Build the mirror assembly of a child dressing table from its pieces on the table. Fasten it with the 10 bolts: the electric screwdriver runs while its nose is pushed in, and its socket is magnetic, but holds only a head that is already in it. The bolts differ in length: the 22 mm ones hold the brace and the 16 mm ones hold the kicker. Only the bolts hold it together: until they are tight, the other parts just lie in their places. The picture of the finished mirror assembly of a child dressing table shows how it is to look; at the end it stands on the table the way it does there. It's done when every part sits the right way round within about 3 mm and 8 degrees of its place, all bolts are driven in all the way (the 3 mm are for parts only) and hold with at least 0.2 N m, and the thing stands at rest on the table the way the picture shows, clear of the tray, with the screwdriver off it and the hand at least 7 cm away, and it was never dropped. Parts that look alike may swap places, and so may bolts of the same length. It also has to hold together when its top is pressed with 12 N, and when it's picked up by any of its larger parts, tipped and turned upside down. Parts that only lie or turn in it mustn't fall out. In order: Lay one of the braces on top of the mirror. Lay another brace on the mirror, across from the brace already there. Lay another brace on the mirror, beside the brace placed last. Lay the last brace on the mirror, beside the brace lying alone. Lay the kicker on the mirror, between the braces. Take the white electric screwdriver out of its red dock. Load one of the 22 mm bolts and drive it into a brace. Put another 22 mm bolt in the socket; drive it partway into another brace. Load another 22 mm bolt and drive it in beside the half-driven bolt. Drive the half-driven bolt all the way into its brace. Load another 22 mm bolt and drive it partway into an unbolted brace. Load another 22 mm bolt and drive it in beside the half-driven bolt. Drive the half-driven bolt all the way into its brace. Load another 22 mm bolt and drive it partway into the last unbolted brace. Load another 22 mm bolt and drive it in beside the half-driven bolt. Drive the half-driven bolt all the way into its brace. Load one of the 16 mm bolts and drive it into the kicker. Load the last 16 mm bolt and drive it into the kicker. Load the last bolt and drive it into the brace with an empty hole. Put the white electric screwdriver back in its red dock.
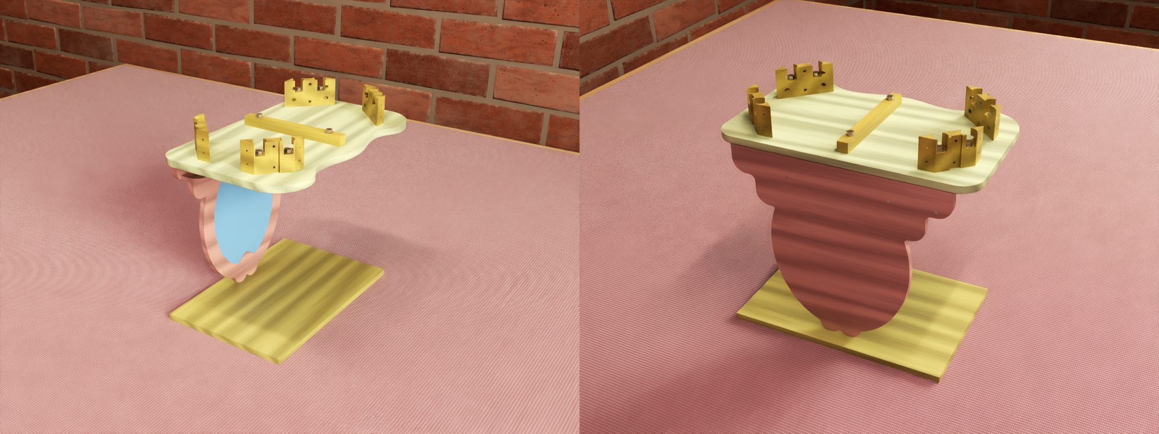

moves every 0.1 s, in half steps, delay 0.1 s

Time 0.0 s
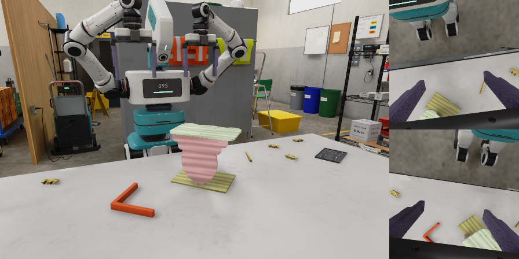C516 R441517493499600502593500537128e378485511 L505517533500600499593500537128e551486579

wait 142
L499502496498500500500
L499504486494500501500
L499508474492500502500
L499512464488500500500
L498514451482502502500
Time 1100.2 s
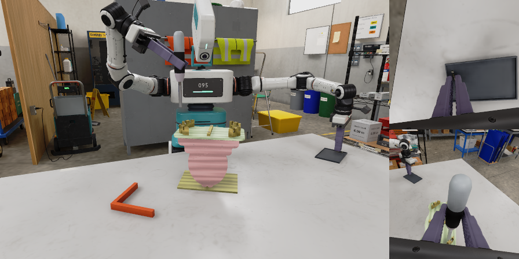C516 R490505444582554483478502402032e422518510 L660599515508599511433514427006e642528582

L500510498500502500500
hold
L500502498498500502500
L497500496495500503500
L498502498493500505500
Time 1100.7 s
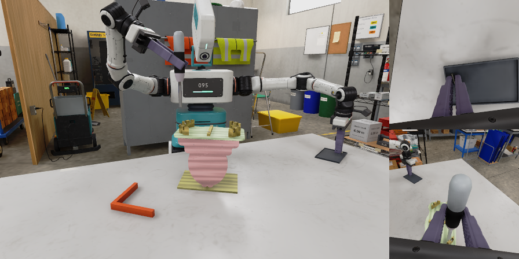C516 R490505444582554483478502402032e422518510 L660601514508599510433513427006e642529581

L500502498490500510500
L500504500488500511500
L500504500489500508500
L500502500495500505500
L500502500498500502500
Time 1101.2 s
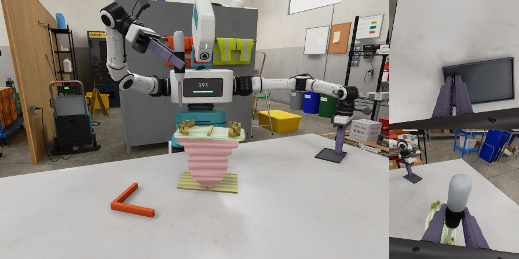C516 R490505444582554483479502402032e422518510 L660602514500600501432501426006e643531586

hold
hold
L500502500500500500493
hold
hold
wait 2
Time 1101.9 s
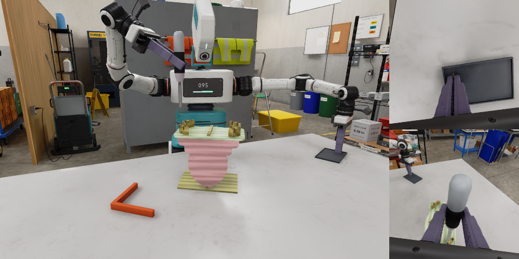C516 R490505444582554483478502402032e422518510 L660602514499600500432500426002e643531587

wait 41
L500500502
L500496502
R500498502 L500488500
R505496503 L498474500
R520494506 L486464493497508505500
R541492510 L468462482492516510500
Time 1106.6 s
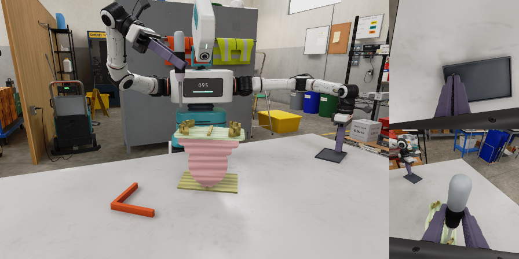C516 R491504444582554483478502402032e422518510 L660599514499600500432500426002e643531587

R560490515500502500500 L447462472485528517500
R573488518500504500500 L429464463478538523500
R575488520500506500500 L418464457474544525500
R573492516500510498500 L411464454473546528500
R568496513500514498500 L411462453471544526500
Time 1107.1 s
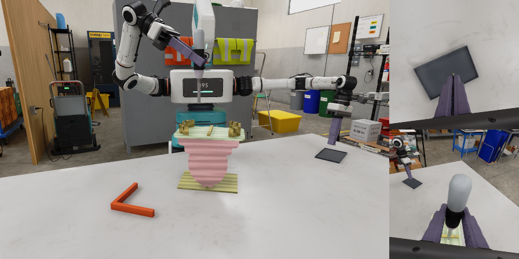C516 R507502448581555481476502403032e427518509 L644588506481597487416477451002e643531588

R564498512500516498500 L411462454466542523500
R562496512500514500500 L411462454464542522500
R562498514500514500500 L411462454462542522500
R562498514500516500500 L411462454459540520500
R560498515500516498500 L410460457457536519500
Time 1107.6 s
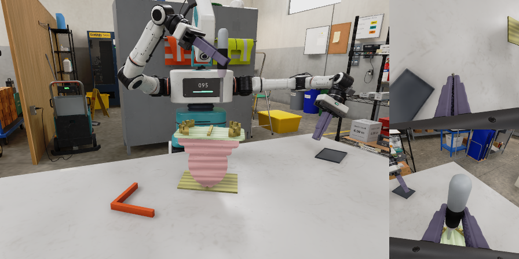C516 R525502452578555470462502407032e433517508 L620578493453584472413451500002e643531586

R558496515500514498500 L410458459453534518500
R558496515500514500500e541490500 L412458458450532514500
R562498514500514500500 L416456456450528514500e498496490
R564498514498516500500 L416458456450526514500
R562498512498516498500 L414458458445524513500
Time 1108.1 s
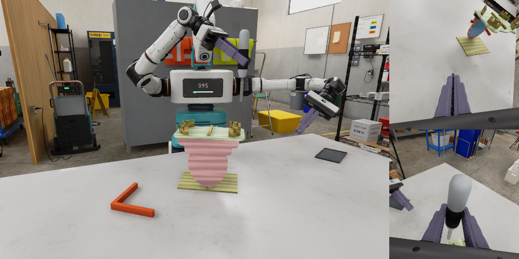C516 R542502455572555459449503414032e443514508 L596567482431559459428450549002e643531584

R562502512500514500500 L413460460445522511500
R555500511500512500500 L413458460443518509500
R547496511500512498500 L415458462443514509500
R532496508500508498500 L419458463445512509500e491510463
R519498504500504500500 L425460464451510508500
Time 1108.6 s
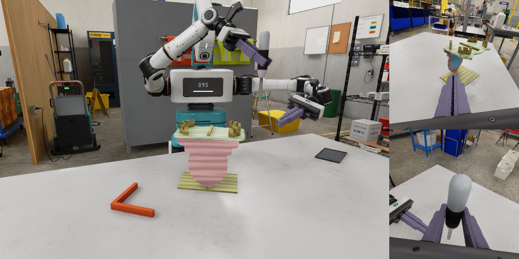C516 R558503459566555449438502422032e455508510 L573555470418528451445480581002e642533576

L441466471465506507500
L461476479478504504500
L477486488
R500498502 L489494494
L496498499498500500500
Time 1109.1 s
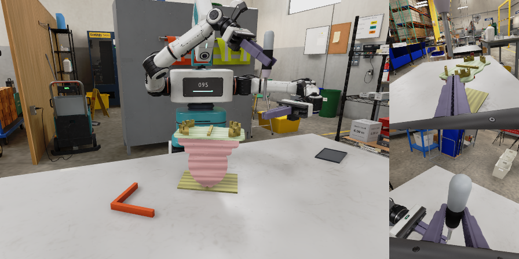C516 R561503459565555448436502423032e458507510 L559548463414509450450501587002e639535567

hold
L500500500
hold
hold
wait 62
R500512500
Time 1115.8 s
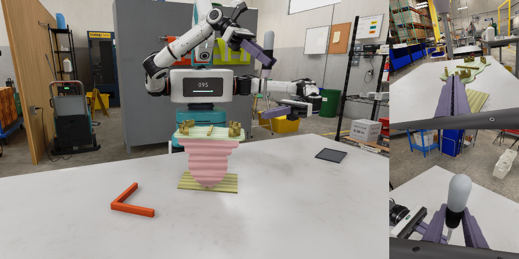C516 R561503459565555448436502423032e458507511 L558548463414509450450502587002e639536567

R502526500
R502534500
R500530502
R500522502
R500512502
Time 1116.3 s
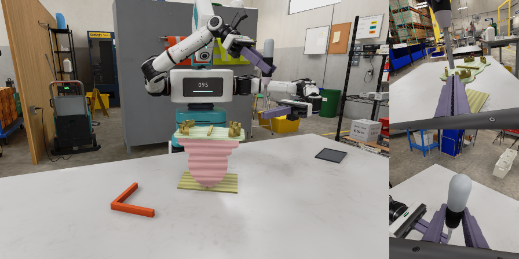C516 R561509459565555448436502423032e456511509 L558548463414509450450502587002e639536567

R500506500
R500504500
R500504500 L500498500
L500496500500500500500
hold
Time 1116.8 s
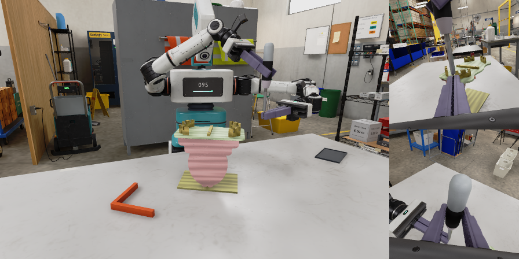C516 R561511459565555448436502423032e456513508 L558548463414509450450502587002e639536567

R500500502
R498500502
hold
R498502500
R500502498
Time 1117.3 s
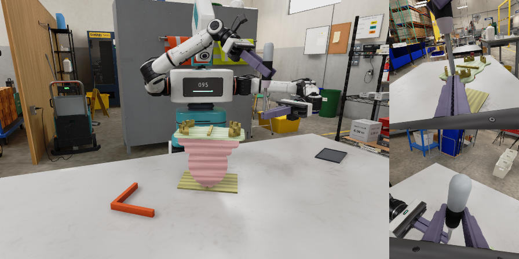C516 R561511459565555448436502423032e455513508 L558548463414510450450502587002e639535566

hold
R500502502
R500508502
R500514500
R500516498
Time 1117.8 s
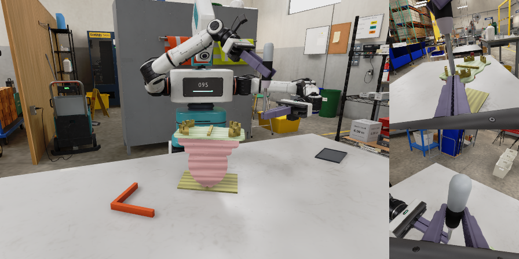C516 R561512459565555448436502423032e455513508 L558548463414510450450502587002e639535566

R500514500
hold
hold
hold
hold
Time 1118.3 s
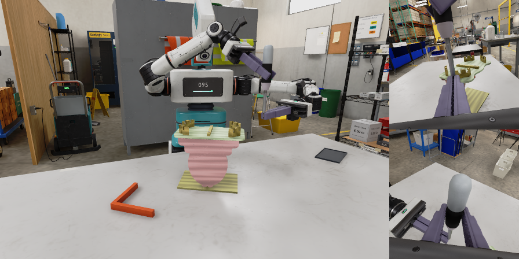C516 R561513459565555448436502423032e454514508 L558548463414510450450502587002e639535566

R500500500
R500494502
R500494502
hold
hold
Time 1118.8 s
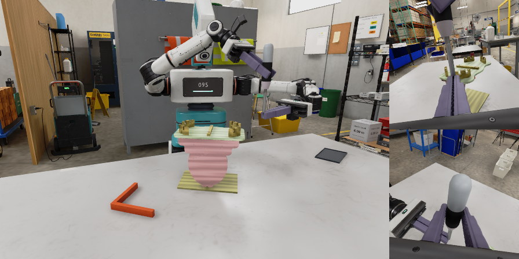C516 R561512459565555448436502423032e455513508 L558548463414509450450502587002e639535566

hold
hold
hold
R500500502
hold
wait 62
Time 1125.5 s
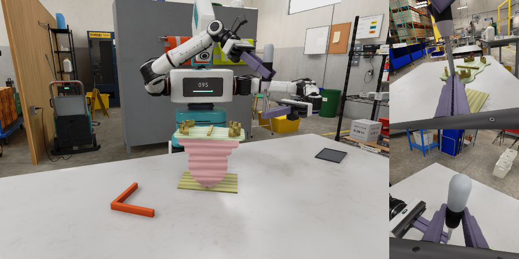C516 R561512459565555448436502423032e455513508 L558548463414509450450502587001e639535567

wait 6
L500500500500500500514
L500500500500500500510
hold
hold
hold
R500498500
hold
hold
R500496500 L500500502
R498496498 L505500503
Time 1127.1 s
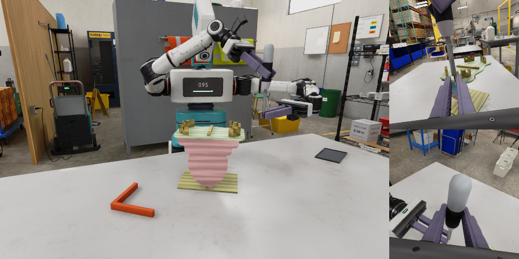C516 R561512459565556448436502423032e455513508 L558548463414509450450502587011e639535566

R493494497 L509500506500500500496
R489492496 L512500508
R486488493 L512500510
R475480489500498500500 L510502510503498495500
R465476487500494500500 L504502511508496488500
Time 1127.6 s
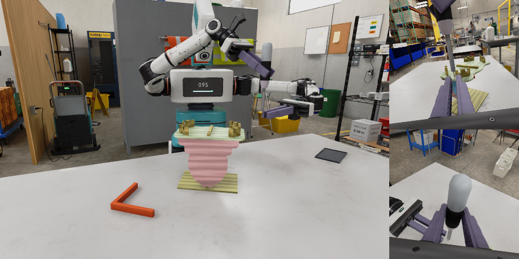C516 R559511458565555448436502423032e454513508 L561548464414509450450502587004e639536569

R458476484498486500500 L486502511518492476500
R460482485500480498500 L471504510526486466500
R463492489500476500500 L459500508529484464500
R468498492500472500500 L454500507531482463500
R470500494500470500500 L446496507530476465500e461386467
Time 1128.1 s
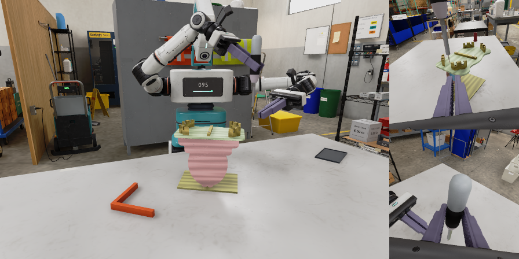C516 R549506454572555458449502414032e447514507 L555548467424538447443499582004e639524570

R468502492500468500500 L438492508526472468500
R466500494498468498500 L434484509516470480500e437388472
R471504496500472498500 L430480508505468493500
R479510498500478500500 L433482503494470501500e429408492
R488514500498486500500 L442484495489478506500e441436489
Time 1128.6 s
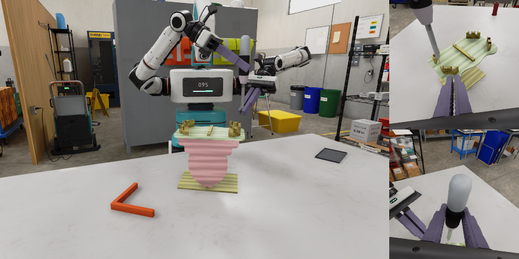C516 R541507452582554481476503403032e444518506 L538545469449562440423499564004e624494562

R492518500498494500500 L447490492485482509500e461472477
R496520499500496500500 L447492480485486509500
R498520500 L447498458489490508500
R500516500 L459512449493494505500
R500510500 L474530460
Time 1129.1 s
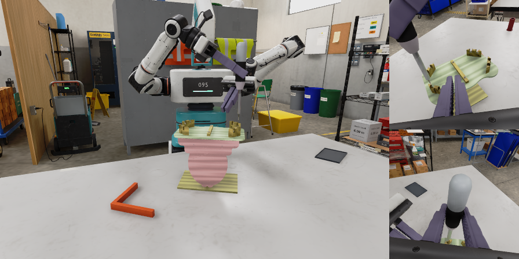C516 R539512452583554487484502401032e443521506 L522543464457552427414501551004e611486553

L489540478
L498542490
L502538498
L500528500
L500520500
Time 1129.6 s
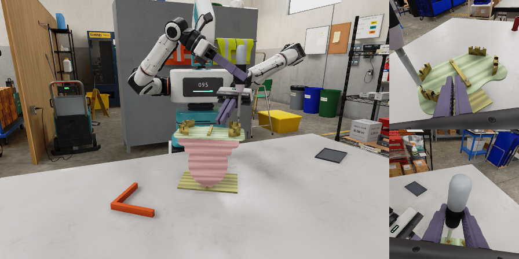C516 R539514452583554487483502401032e443522506 L519553458457551425414501551004e610496542

L500514502
L500510502
L500512502
hold
hold
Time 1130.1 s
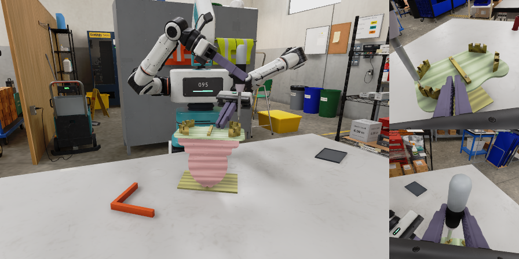C516 R539514452583554487483502401032e443522506 L519556458457549425414501550004e611499541

hold
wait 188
R500502498
R500510500
R500514500
R500512498
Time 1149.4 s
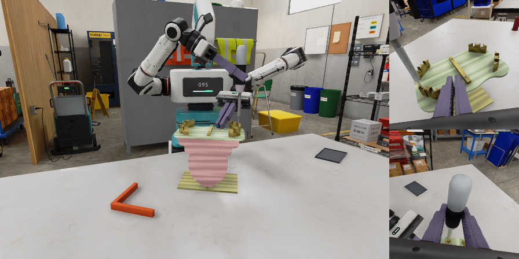C516 R539515452583554487483502401032e443523505 L519556458457549425414501551004e611499541

R500510498
R500508498
R500504500
R500504500
hold
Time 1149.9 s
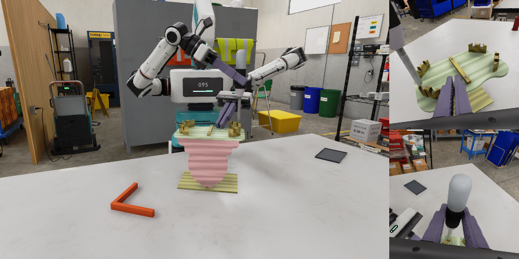C516 R539517452583554487483502401032e442525505 L519556458457549425414501551004e611499541

hold
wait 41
R500502500
R500508500
R500512498
R500512498
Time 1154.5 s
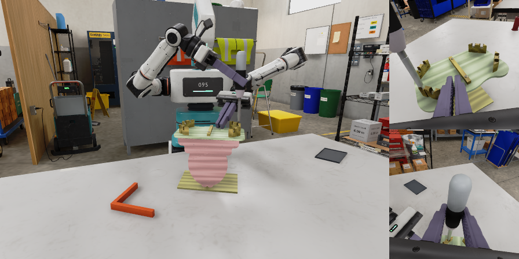C516 R539518452583554487483502401032e441526505 L519556458457549425414501551004e611499541

R498508498
R498504498
R500502498
R500502498
R502502498
hold
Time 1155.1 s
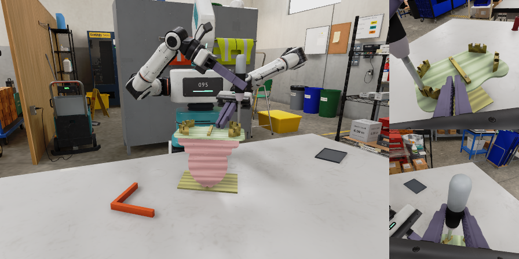C516 R539521452583554487484502401032e441528505 L519556458457549425414501551004e611499541

R502502500
hold
R500502498500500500500
R498502498
hold
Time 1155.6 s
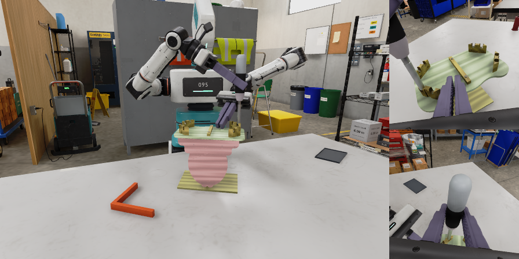C516 R539521452583554487483502401032e441528505 L519556458457549425414501551004e611499541

R500502498
hold
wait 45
R500506498
R500510498
R500510498
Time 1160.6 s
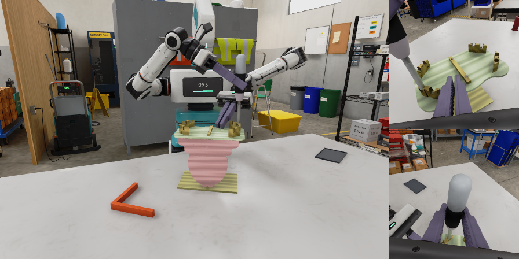C516 R539521452583554487484502401032e441528505 L519556458457549425414501550004e611499541

R500510498
R502512498
hold
R500512498
R500512498
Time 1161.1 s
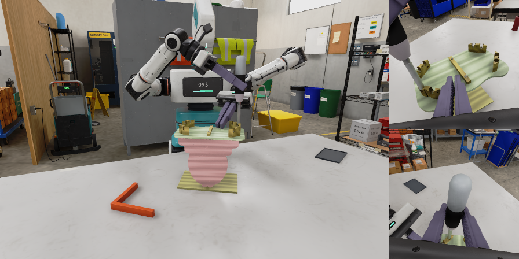C516 R539521452583554487483502401032e440529505 L519556458457549425414501550004e611499541

hold
R502512498
R502514498
hold
hold
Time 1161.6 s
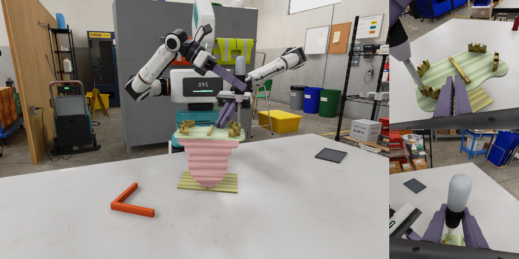C516 R539522452583554487483502401032e440529505 L519556458457549425414501551004e611499541

hold
R502514498
hold
hold
R502514498
